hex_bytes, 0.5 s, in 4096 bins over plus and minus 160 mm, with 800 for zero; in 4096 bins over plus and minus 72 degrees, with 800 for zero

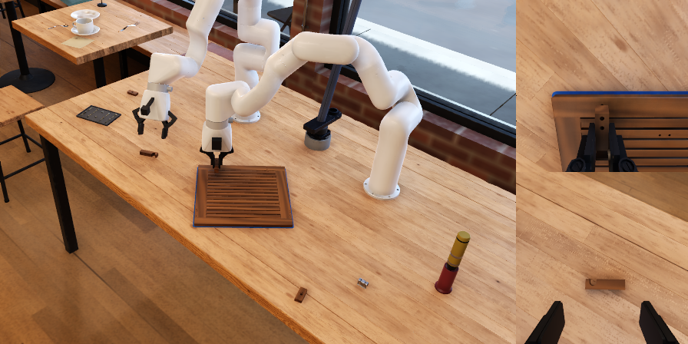R -322 1057 1613, -10 88 -46, -97 1 23, 81. L -82 1079 1489, 0 100 0, 100 0 4, 13. Camera 1137, 3 60 80, 100 -6 0

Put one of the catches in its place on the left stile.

7F281B9357F780180F16E80080183B800800800EC0
